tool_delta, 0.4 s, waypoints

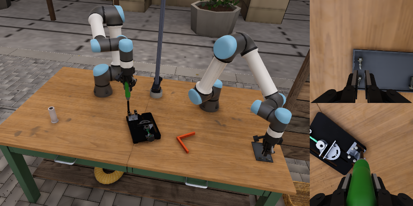R -142 775 1202, 0 100 0, -82 0 58, 33. L 664 987 887, 0 100 0, 8 0 100, 11. Camera 1048, 2 60 80, 100 -3 0

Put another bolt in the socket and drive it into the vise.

R500500504500500500490 L502500508500500496503
